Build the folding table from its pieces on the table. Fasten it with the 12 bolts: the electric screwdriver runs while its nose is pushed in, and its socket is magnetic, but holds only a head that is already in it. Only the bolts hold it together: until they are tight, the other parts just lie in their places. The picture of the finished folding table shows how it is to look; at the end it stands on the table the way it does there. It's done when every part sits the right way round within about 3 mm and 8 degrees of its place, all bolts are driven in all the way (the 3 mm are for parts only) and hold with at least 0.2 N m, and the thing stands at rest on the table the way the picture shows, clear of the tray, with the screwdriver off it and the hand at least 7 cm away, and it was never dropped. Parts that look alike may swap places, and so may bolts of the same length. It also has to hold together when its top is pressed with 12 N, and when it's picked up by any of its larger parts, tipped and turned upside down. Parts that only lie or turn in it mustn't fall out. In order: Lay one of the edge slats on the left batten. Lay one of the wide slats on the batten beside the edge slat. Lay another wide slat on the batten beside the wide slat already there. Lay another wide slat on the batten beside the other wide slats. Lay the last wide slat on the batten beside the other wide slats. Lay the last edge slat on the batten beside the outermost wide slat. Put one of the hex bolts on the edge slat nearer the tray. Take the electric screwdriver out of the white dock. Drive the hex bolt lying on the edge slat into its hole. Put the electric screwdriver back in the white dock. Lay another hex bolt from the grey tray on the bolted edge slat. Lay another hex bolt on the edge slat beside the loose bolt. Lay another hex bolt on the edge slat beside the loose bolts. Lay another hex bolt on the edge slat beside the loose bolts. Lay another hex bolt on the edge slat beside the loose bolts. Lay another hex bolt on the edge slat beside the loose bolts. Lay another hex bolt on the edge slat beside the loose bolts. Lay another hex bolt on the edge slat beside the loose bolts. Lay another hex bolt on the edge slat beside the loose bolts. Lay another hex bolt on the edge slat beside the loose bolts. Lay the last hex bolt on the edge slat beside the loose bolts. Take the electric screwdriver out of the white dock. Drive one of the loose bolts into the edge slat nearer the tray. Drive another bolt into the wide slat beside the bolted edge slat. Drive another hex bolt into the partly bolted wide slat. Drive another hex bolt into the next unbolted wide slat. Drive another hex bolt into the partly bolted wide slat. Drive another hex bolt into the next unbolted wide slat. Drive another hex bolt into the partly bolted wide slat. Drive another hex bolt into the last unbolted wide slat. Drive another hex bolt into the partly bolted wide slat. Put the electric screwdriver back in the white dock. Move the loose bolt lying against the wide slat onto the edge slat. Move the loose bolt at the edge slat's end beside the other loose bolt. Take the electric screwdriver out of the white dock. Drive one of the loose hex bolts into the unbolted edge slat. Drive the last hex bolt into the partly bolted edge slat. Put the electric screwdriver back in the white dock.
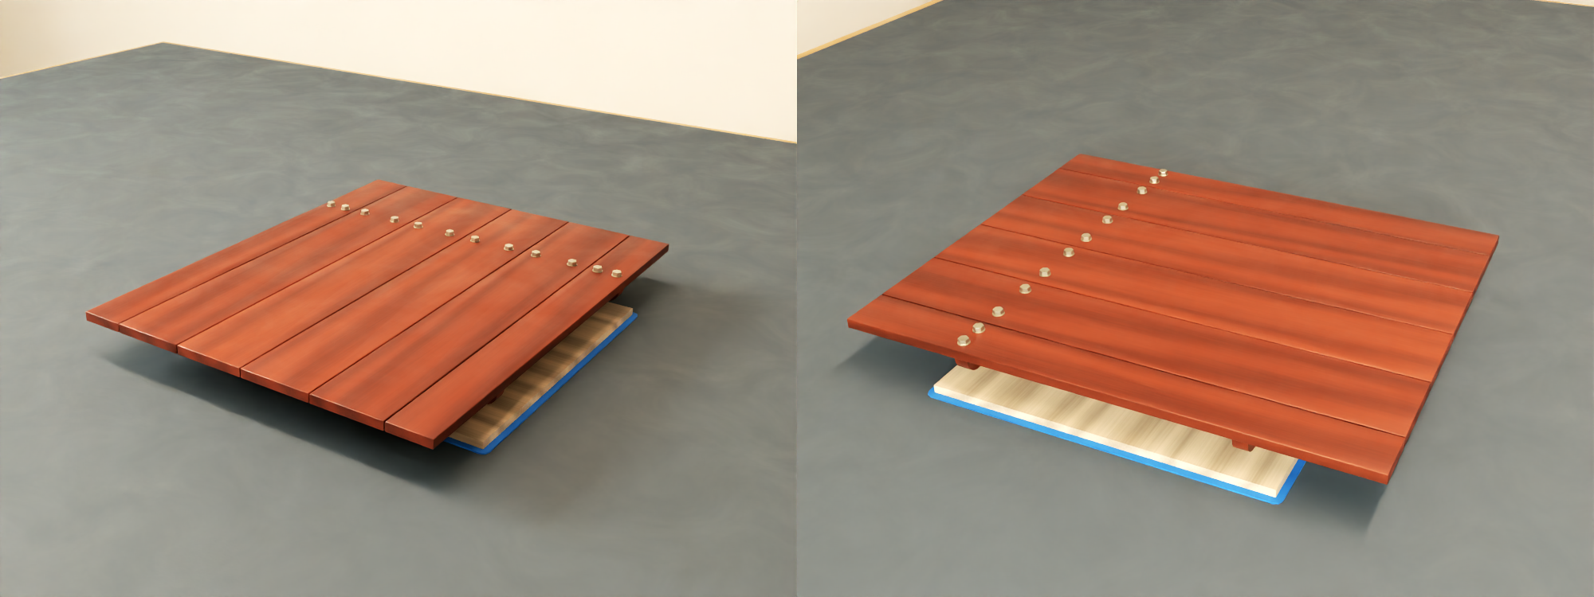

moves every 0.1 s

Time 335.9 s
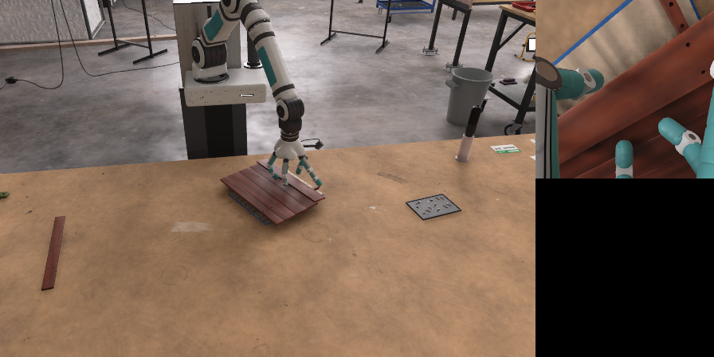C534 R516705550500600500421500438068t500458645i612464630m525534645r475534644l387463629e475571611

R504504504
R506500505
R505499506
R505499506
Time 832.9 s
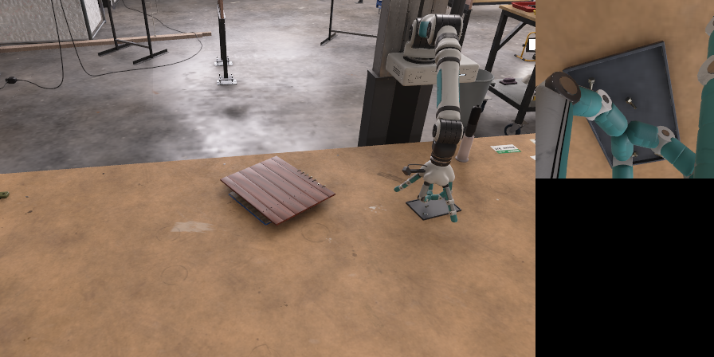C534 R630711522499600498578502563001t500490621i602467638m506505624r495503622l394466635e646598611

Rt500506500i498501502m493493496r506496498l506502505
Rt500504502i499500501m495496499r504498500l506502504
Rt500493509i510497492m504509508r495511509l494498495
Rt500493508m503509506r496510507
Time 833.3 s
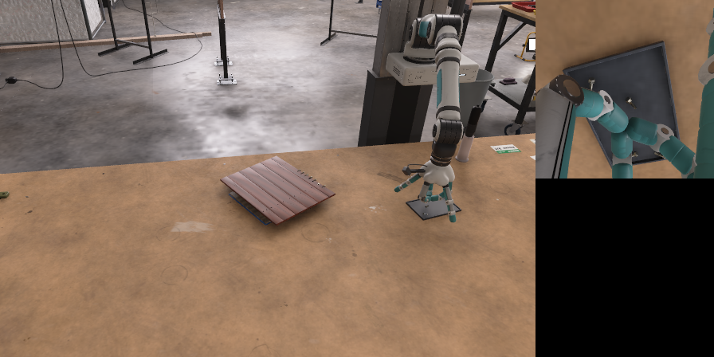C534 R630711522499600498578502563006t500488629i605466636m508508630r493507629l395466636e646598611

Rl492497493
Ri504499496l495498495
Ri504499496m501501501l496499496
Rl497499497
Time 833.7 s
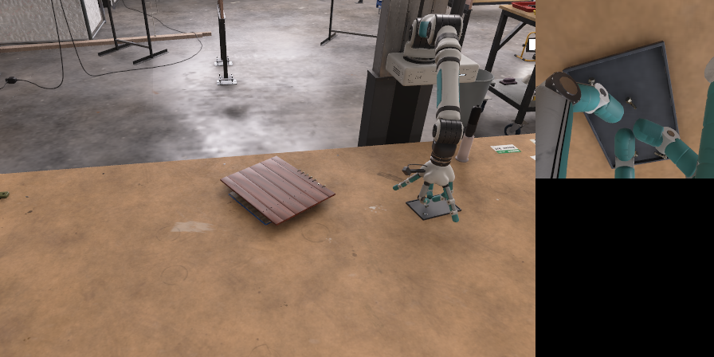C534 R630711522499600498578502563016t500484632i609465633m509513632r491513632l388464630e646598611

Ri502499498
Ri502499498
hold
Ri504499496
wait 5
R499503501
R497509502500502500500
R497513503500503500500
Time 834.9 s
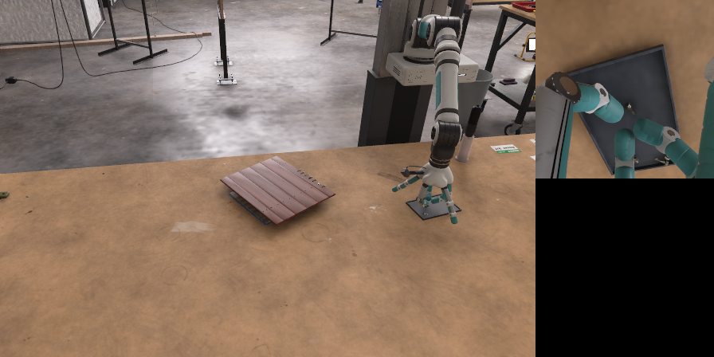C534 R629713522499600498579502562016t500484632i608465633m509513632r491513632l387463629e646600611

R497513502i506498494
R498510501
R499509501i504498496
R500506502i504498496
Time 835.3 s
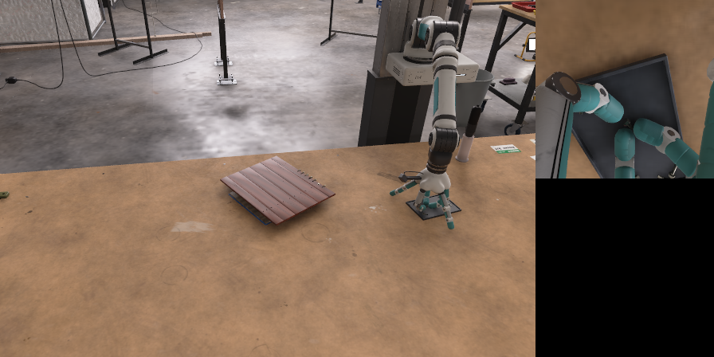C534 R628718522499600498579502561015t500484632i610464632m509513632r491513632l387463629e646603610

R500503501
Ri503499497
R500501501
Rr500501501
Ri501500499
hold
Rt500502499i501500499m499499500r501499500l501500501
Rt500504497i498501501m498498498r502497498l504501504
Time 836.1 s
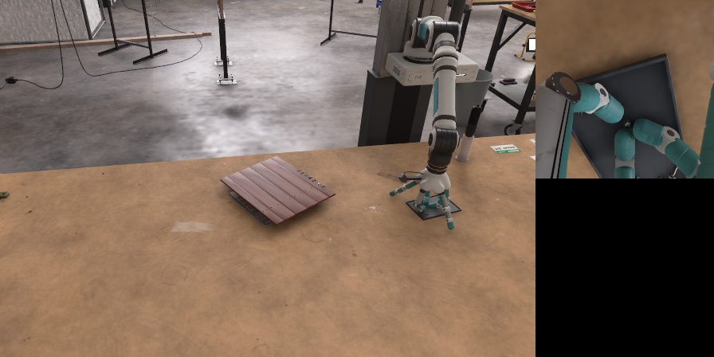C534 R628718522499600498579502561015t500485632i610464631m509512632r491513632l388463629e646603610

Rt500505497i495502504m498497498l506502505
R500501501i494502505m498497498r502497498l506502505
Ri495501504l506502505
R500499501t500499501i497501503m500500501r500500501l506502505
